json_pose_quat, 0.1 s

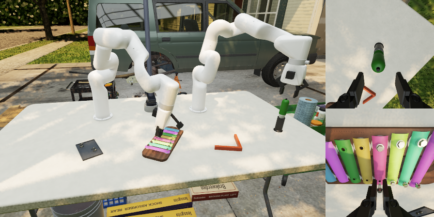R 417 -6 824, -12 -19 -97, 85 -52 0, 11. L 424 694 999, 0 0 -100, 87 50 0, 60. Camera 1308 -144 1360, -90 16 -41, 17 99 0
{"right": {"position": [0.417, -0.006, 0.824], "rotation": [0.055, 0.867, 0.484, -0.102], "gripper": 0.011}, "left": {"position": [0.424, 0.694, 0.999], "rotation": [0.000, -0.502, -0.865, -0.001], "gripper": 0.060}}

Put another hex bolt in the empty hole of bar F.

{"right": {"position": [0.417, -0.006, 0.820], "rotation": [0.055, 0.868, 0.484, -0.098], "gripper": 0.000}}
